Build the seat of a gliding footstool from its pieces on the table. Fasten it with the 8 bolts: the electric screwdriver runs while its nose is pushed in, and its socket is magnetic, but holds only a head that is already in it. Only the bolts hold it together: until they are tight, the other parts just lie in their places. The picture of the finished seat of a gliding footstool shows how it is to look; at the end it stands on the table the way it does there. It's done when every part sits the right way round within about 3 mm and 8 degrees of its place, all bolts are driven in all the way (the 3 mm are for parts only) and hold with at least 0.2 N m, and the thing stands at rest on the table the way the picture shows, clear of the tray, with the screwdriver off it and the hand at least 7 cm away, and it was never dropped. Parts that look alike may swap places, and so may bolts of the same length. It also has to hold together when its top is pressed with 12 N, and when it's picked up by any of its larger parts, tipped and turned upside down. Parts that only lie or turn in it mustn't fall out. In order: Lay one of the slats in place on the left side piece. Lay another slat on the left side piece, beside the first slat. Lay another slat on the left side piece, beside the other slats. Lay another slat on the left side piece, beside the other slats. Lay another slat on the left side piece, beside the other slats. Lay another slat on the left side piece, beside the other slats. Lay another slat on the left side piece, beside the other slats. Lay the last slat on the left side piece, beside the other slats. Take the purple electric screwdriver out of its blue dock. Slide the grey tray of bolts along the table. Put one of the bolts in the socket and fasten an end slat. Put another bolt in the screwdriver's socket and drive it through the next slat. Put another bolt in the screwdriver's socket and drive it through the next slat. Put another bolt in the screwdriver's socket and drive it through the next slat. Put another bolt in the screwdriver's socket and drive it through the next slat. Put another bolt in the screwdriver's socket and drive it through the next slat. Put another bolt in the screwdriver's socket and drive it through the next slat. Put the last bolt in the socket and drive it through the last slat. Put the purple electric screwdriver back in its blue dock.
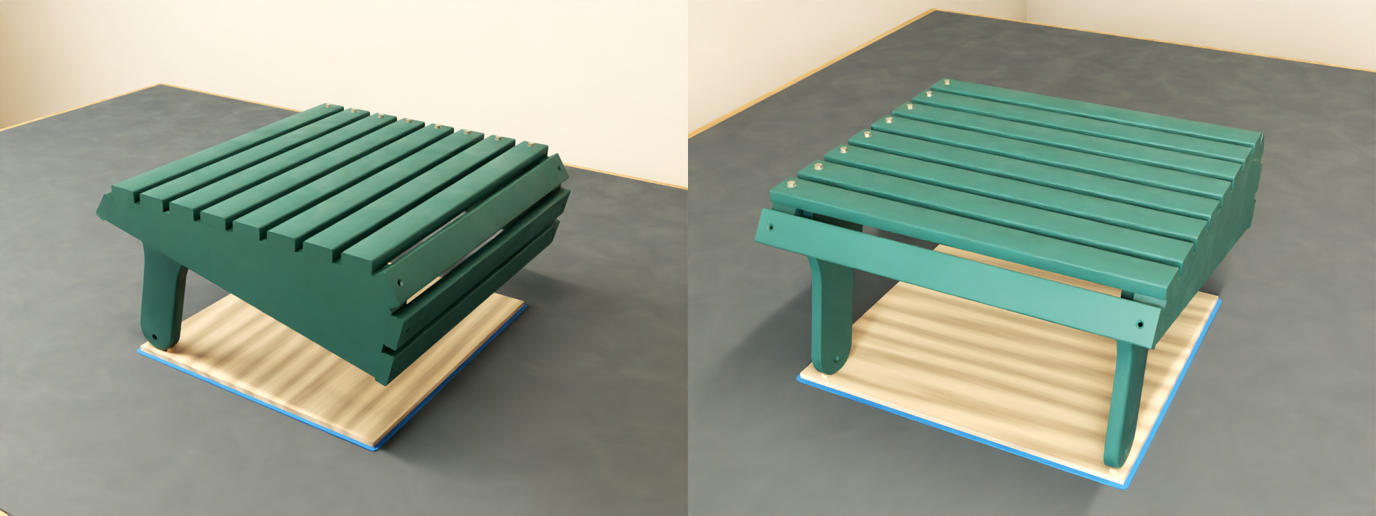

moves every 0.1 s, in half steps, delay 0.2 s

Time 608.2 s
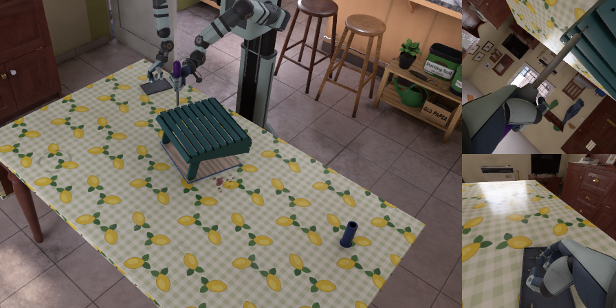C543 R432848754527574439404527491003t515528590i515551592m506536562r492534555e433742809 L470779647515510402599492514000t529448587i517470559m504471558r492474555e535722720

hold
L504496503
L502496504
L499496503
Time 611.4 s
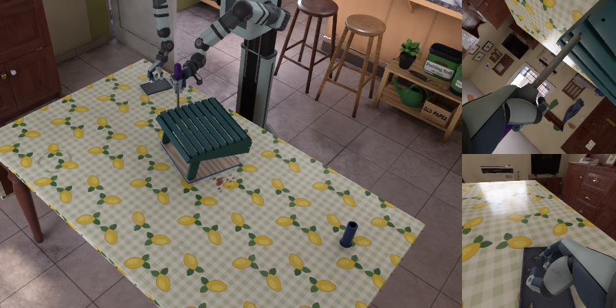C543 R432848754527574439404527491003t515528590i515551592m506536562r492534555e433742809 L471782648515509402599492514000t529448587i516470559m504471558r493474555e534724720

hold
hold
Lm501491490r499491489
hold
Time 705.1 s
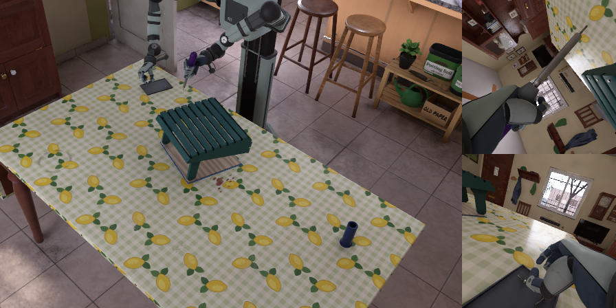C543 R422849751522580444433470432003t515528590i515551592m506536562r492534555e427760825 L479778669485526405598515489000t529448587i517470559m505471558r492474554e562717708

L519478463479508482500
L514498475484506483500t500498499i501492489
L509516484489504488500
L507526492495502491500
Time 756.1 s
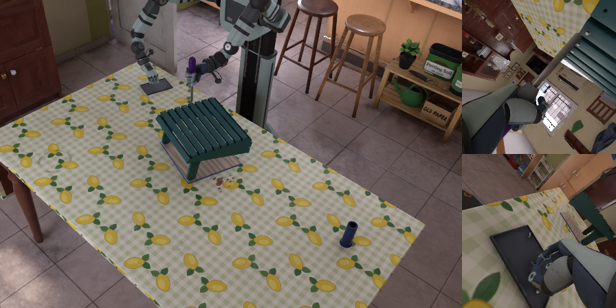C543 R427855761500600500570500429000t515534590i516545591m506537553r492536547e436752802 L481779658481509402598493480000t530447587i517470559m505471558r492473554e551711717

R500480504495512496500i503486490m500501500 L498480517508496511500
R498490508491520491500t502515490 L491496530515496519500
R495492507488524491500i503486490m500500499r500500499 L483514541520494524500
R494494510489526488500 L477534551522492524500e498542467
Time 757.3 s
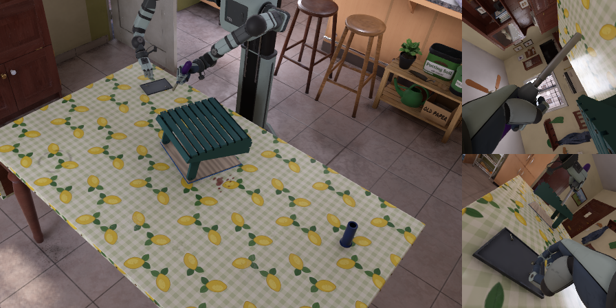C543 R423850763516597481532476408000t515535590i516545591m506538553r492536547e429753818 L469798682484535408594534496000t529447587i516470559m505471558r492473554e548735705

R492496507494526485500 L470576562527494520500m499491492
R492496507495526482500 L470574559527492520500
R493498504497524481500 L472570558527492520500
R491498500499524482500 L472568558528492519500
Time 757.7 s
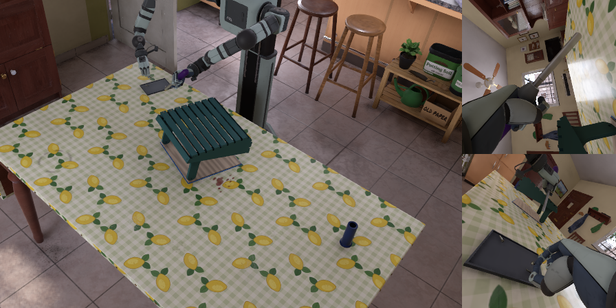C543 R421849765522593472512469406000t515535590i516545591m506538553r492536547e427755825 L462815695483548414588546508000t530447587i517470559m505471558r492473554e539752707

R491496496499524482500 L472564558531490520500i501492489m500491492
R492496493501524481500 L475560554530490518500
R493498492503524480500 L478554548527490517500
R495498487506524481500 L480546543527492517500
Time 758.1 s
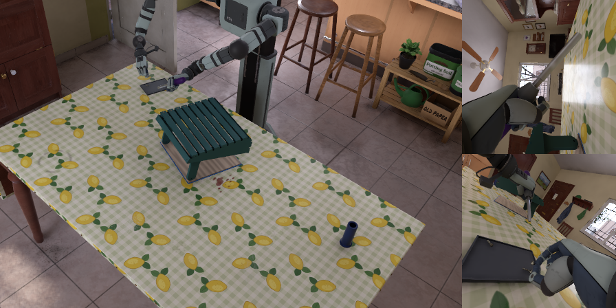C543 R419849765530589467491468406000t515535590i516545591m506538553r492536547e427758829 L455831708481562424580555525000t530447587i517470559m504471558r492473554e533768713

R496500484508522482500 L484538534526492515500
R496500480511522483500 L487532527523492513500
R498502479516520483500 L488528525517494511500
R501500477518520483500 L488524525513496507500
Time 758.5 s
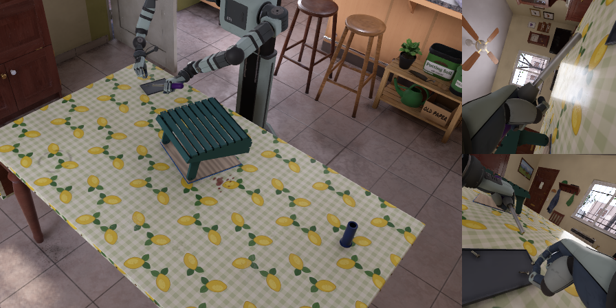C543 R417849762536586464470474408000t515535590i516545591m506538553r492536547e427758830 L450842717478573436571557541000t530447587i517470559m504471558r492473554e530779719

R503500476519520485500 L491520521509498504500
R506500477520518487500 L495512516m501491492
R505500479521514489500 L499504507
R506500481522512490500
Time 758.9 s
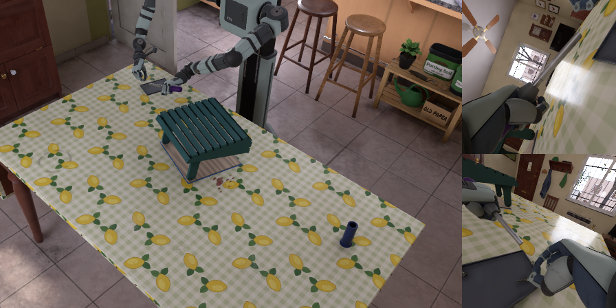C543 R417850757542585469455490411000t515535590i516545591m506538553r492536547e427755826 L447848722476578443566557549000t530447587i517470559m504471558r492473554e529785724

R505500484520510494500 L503498501
R510496485516508496500
R517492486511504499500
R521490489
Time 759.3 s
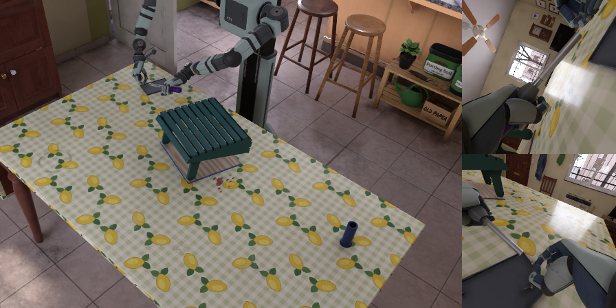C543 R417850753546586478447507416000t515535590i516545591m506538553r492536547e429751819 L447849722475578443566557549000t530447587i517470559m505471558r492473554e528786725

Lm499491492
hold
hold
hold
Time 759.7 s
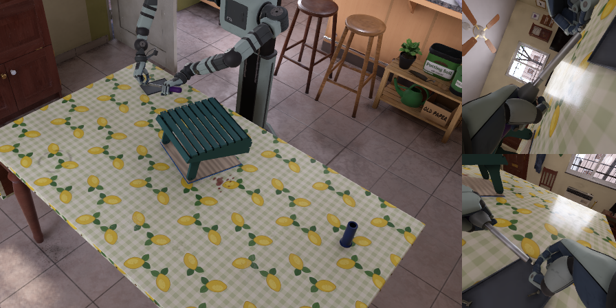C543 R420849751546587481445511417000t515535590i516545591m506538553r492536547e430748817 L447849723475578443566557549000t530447587i517470559m505471558r492473554e528786725

hold
L503496501500498500500
hold
hold
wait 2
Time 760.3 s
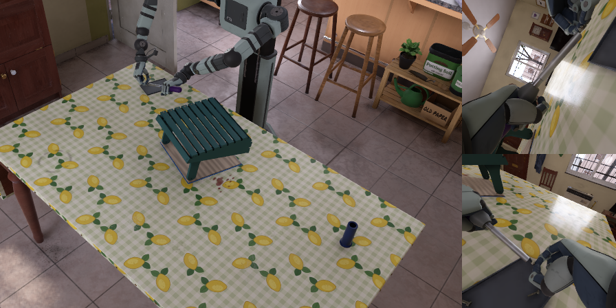C543 R420849751546587481445511417000t515535590i516545591m506538553r492536547e430748817 L447849723476578443566557550000t530447587i517470559m504471558r492473554e528786725

hold
Lm500491492
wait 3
Ri503485489
hold
hold
Rt503514490
Lm501491492
hold
R504500498500502500500 L505498502507498496500
R505502497 L507500505517496489500
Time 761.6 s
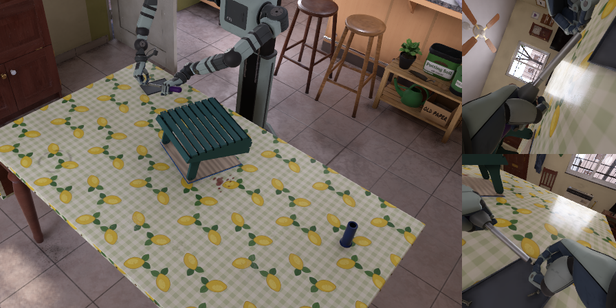C543 R420849751546587481445511417000t515534590i516545591m506538553r492536547e430748817 L447849723476578443566557550000t530447587i517470559m505471558r492473554e528786725

R507502496502502499500 L508502507523492483500
L509502509525490482500
R504496500 L511500508526490481500m499491492
R504498503t503515491 L511498508526492481500
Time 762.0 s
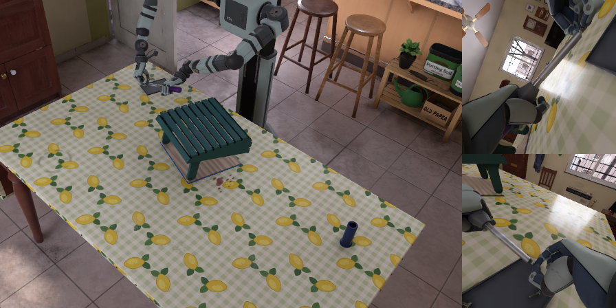C543 R420850751546587481444512418000t515534590i516545591m506538553r492536547e430748816 L448849724483585450568547557000t530447587i517470559m505471558r492473554e531789724

L508498507520494487500
R503498501 L505498504511496494500
hold
L503496501
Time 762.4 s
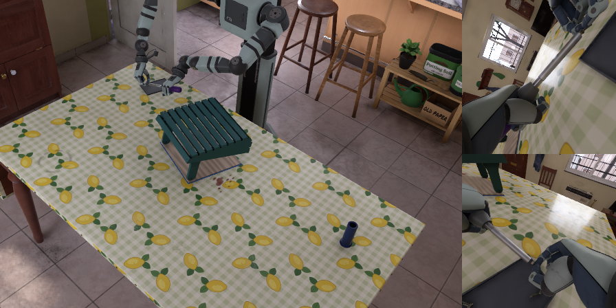C543 R421850751547586481444512418000t515534590i516545591m506538553r492536547e430748816 L450850726497594465569528567000t530447587i517470559m504471558r492473554e535797726

hold
hold
hold
hold
Lm500491491
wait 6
Lm500491492
hold
hold
Li500492489
hold
hold
hold
Li501492489
hold
hold
hold
hold
Li502492489
hold
hold
hold
hold
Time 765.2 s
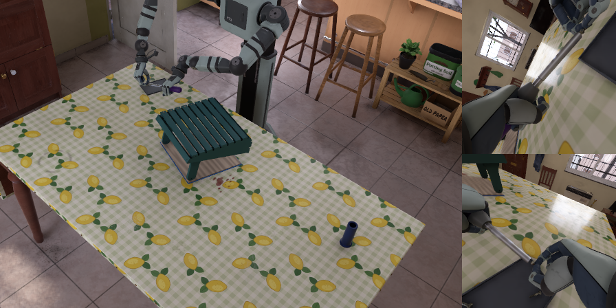C543 R421850751547586481444512418000t515535590i516545591m506538553r492536547e430748816 L450850726497594466568526568000t530447587i517470559m505471558r493473554e535798726

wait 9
Li501492489
hold
hold
hold
Lr500491489
hold
hold
hold
hold
hold
Lr499491489
hold
hold
Rt503514491
Ri503485488
L502496499495502503500
R502498504501502502500 L499494498487504509500
L497494495481508515500
L496492493477508517500
L496492493477508517500
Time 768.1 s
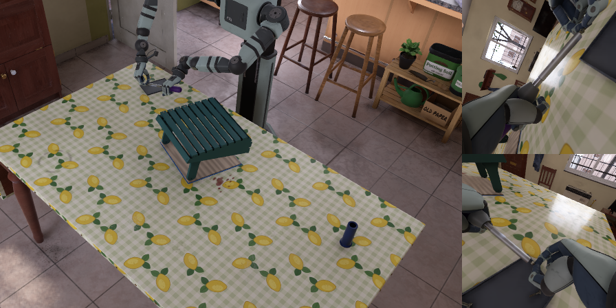C543 R420850751546587481444512418000t515535590i516545591m506538553r492536547e430748816 L449850725495592462568531566000t530447587i517470559m505471558r493473554e535796725

L497494495479508516500
L499494494484506513500
hold
R503498501
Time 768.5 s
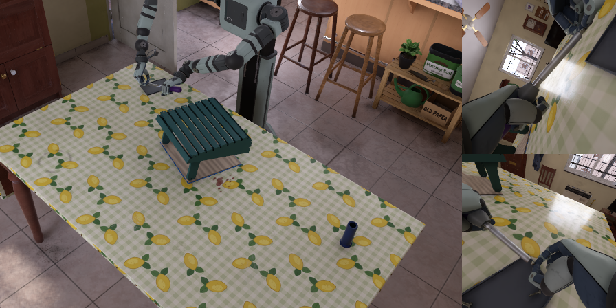C543 R420850751546587481443512419000t515535590i516545591m506538553r492536547e430748816 L447849723480583447567551554000t530447587i517470559m505471558r493473554e530788724

L504498500500500500500
hold
Lr499492489
hold
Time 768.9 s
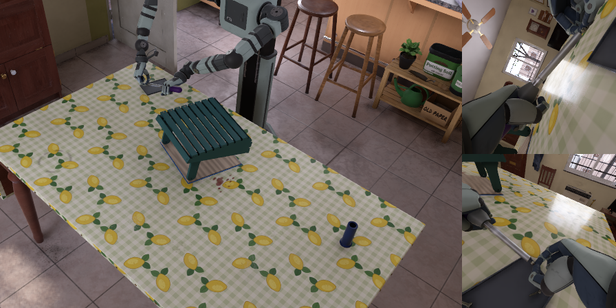C543 R420850751546587481443512419000t515535590i516545591m506538553r492536547e430748816 L447849723478581446566553553000t530447587i517470559m505471558r493473554e529787724

hold
hold
Li501491490
hold
hold
hold
Li501492489
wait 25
Li501492488
hold
hold
hold
hold
hold
hold
Lr499491489
hold
hold
hold
hold
Li502492489
hold
hold
Lr500491489
hold
R505496497497498504500
R506494494 Li501492489m499491491
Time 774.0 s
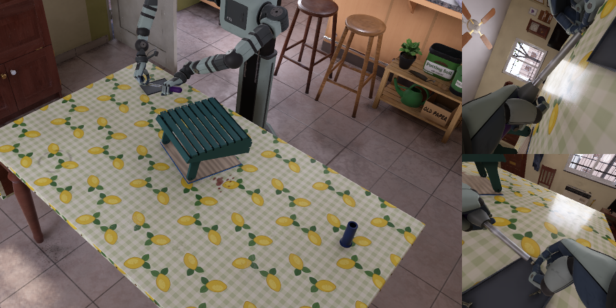C543 R420850751546587481443512419000t515535590i516545591m506538553r492536547e430748816 L447849723478581446566553553000t530447587i517470559m505471558r493473554e529787724

R508494493
R507496496498500501500
R506496499
R504498500
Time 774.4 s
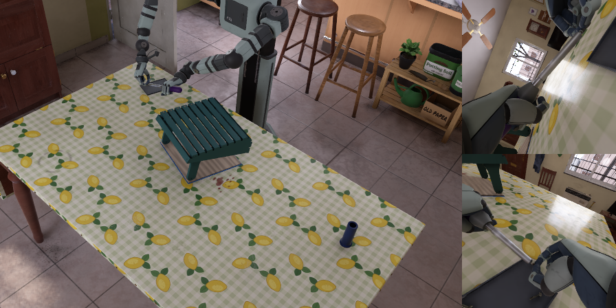C543 R421850750545587480444510418000t515535590i516545591m506538553r492536547e430748816 L447849723478581446566553553000t530447587i517470559m504471558r493473554e529787724

hold
R506498499 Lm500491492
Lr499491489
hold
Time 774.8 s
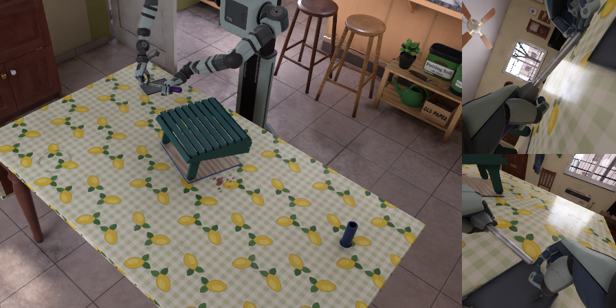C543 R421850750545587480444510418000t515535590i516545591m506538553r492536547e430748816 L447849723478581446566553553000t530447587i517470559m504471558r493473554e529787724

hold
R504496500
hold
R504498498 Li501492489
R503498501 Lm501491492
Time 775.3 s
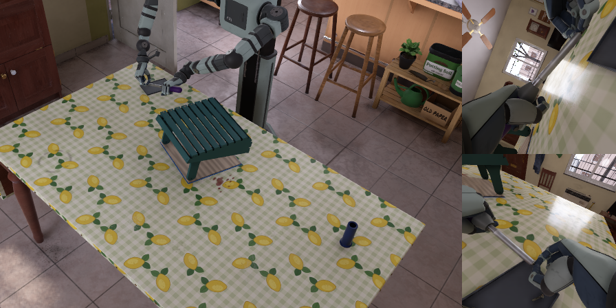C543 R422849750545587480444510418000t515535590i516545591m506538553r492536547e430747815 L447849723478581446566553553000t530447587i517470559m504471558r492473554e529787724

hold
hold
hold
hold
hold
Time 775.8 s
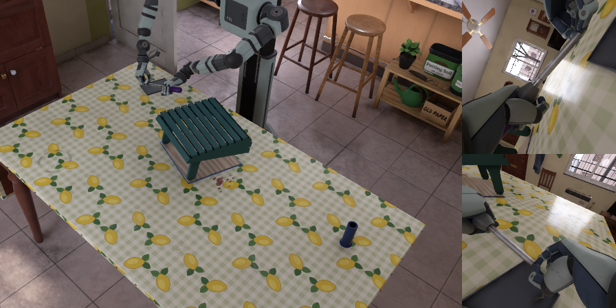C543 R422849749545587480444510418000t515534590i516545591m506538553r492536547e430747815 L447849723478581446566553553000t530447587i517470559m505471558r492473554e529787724

Lm499491492
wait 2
R502498499502500499500
R502498499511498494500 Lr499492489
R502498499517494489500
R502496499513496491500
R504498500504500498500t503514491
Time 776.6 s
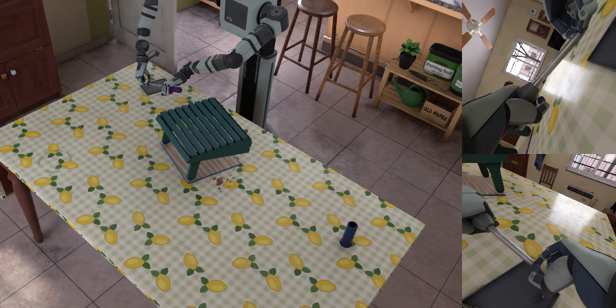C543 R422849749546587483444513418000t515534590i516545591m506538553r492536547e431747814 L447849723478581446566553553000t530447587i517470559m504471558r492473554e529787724

R505496502490504507500
R505496502480506513500
R505498502475508518500
R505498502477508517500
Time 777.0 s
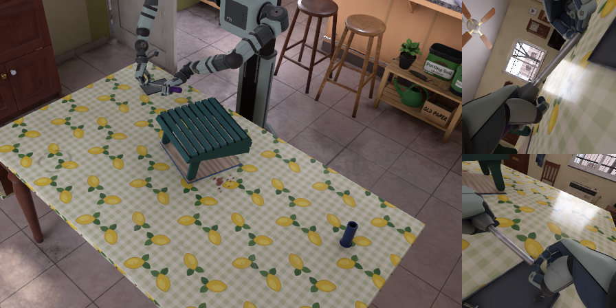C543 R422849749547587484445514418000t515534590i516545591m506538553r492536547e431747814 L447849723478581446566553553000t530447587i517470559m504471558r492473554e529787724

hold
R504498498498500501500
R504498498511496492500 Lm501491491
R502498499517494489500
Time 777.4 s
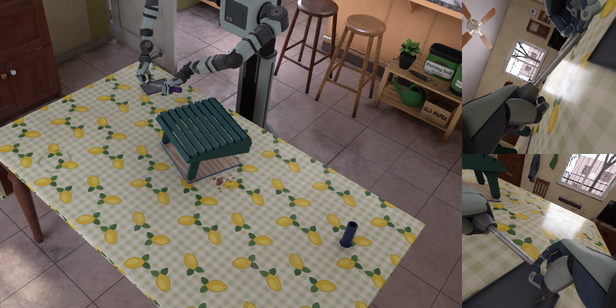C543 R422849749538588471441499420000t515534590i516545591m506538553r492536547e429748818 L447849723478581446566553553000t530447587i517470559m504471558r492473554e529787724

R502496499513496491500
hold
hold
hold
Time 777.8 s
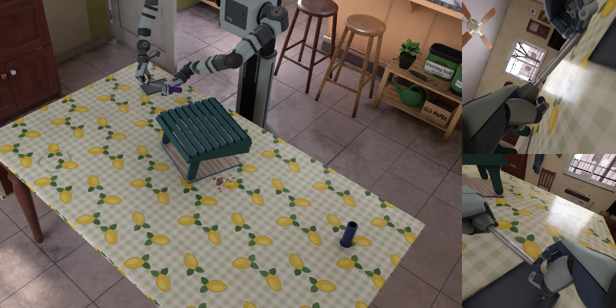C543 R422849749545587480443510418000t515534590i516545591m506538553r492536547e430747815 L447849723478581446566553553000t530447587i517470559m505471558r492473554e529787724

hold
Lm499491492
hold
hold
Ri503485487
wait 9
Lm501491492
hold
hold
hold
hold
hold
Lm499491492
hold
R504498500504498498500t503514492 Lr500491490
R504500498509496495500
hold
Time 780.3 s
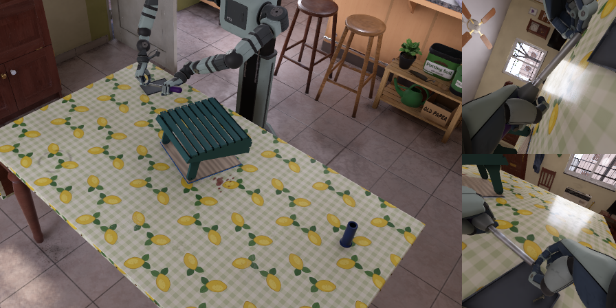C543 R422849749545587480443510418000t515534590i516545591m506538553r492536547e430747815 L447849723478581446566553553000t530447587i517470559m504471558r492473554e529787724

R504500500496500502500
R505498504489504508500
R505496504485506510500
R504494503494502506500
